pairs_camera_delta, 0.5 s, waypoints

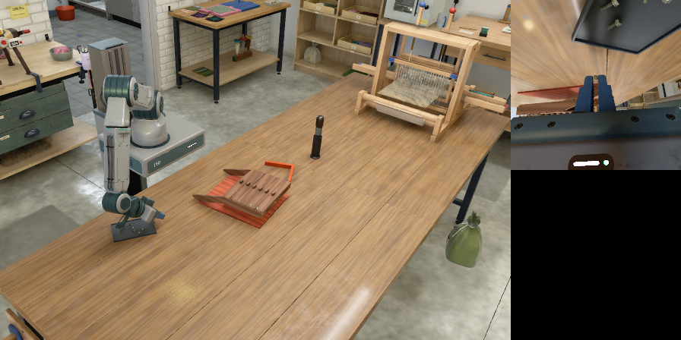R -341 162 1634, 44 27 86, -77 -38 51, 6. Base. Camera 1863, 4 -83 -55

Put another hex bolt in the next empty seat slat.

position x=+119 y=-34 z=+3 rotation rx=-21.5 ry=-27.0 rz=-4.2 grip=-6 | base forward=+0 left=+0 turn_left=+0.0
